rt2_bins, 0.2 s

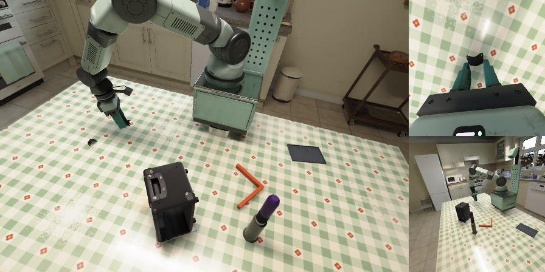R 231 -386 69, -6 27 -96, 86 51 9, 31. Camera 764 76 651, -70 -14 -70, -28 95 9

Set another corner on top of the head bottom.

0 121 144 145 157 127 166 181
